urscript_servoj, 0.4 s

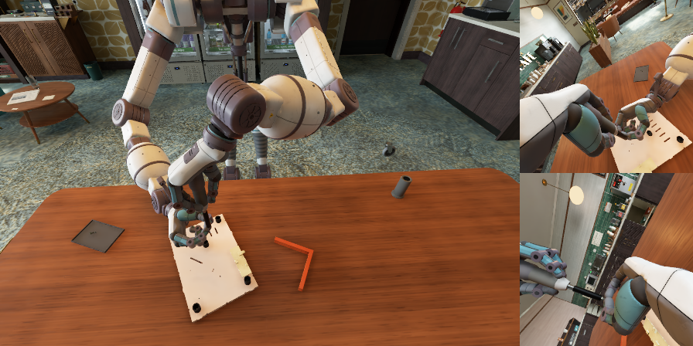R joints 33 35 -47 82 23 20 118, 740 -86 935, 25 95 21, 97 -24 -7, 0, tips 24 51 133, 27 67 135, 9 56 79. L joints 68 15 -49 84 62 -81 -21, 744 -87 1063, 3 7 -100, -34 94 6, 17, tips 23 -38 152, 34 -80 154, 8 -70 152. Torso joints 555. Base. Camera 1112 38 1487, -73 3 -68, 5 100 -2
servoj([0.5730, 0.6105, -0.8131, 1.4329, 0.4020, 0.3551, 2.0647]) # right
rq_move(255) # right
set_thumb([0.024, 0.051, 0.133]) # right
set_index([0.027, 0.067, 0.135]) # right
set_middle([0.009, 0.056, 0.079]) # right
servoj([1.1841, 0.2590, -0.8510, 1.4600, 1.0771, -1.4077, -0.3670]) # left
rq_move(219) # left
set_thumb([0.023, -0.038, 0.152]) # left
set_index([0.034, -0.080, 0.154]) # left
set_middle([0.008, -0.070, 0.152]) # left
set_torso([0.555])
set_base([0.000, 0.000, 0.0000])

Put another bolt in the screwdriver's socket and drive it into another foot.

servoj([0.5725, 0.6108, -0.8128, 1.4340, 0.4022, 0.3543, 2.0645]) # right
set_thumb([0.026, 0.059, 0.128]) # right
set_index([0.029, 0.060, 0.132]) # right
set_middle([0.009, 0.055, 0.080]) # right
servoj([1.1529, 0.2672, -0.8564, 1.5509, 0.8771, -1.4140, -0.0209]) # left
rq_move(251) # left
set_thumb([0.026, -0.068, 0.141]) # left
set_index([0.030, -0.060, 0.146]) # left
set_middle([0.008, -0.063, 0.149]) # left
set_base([0.000, 0.000, 0.0001])
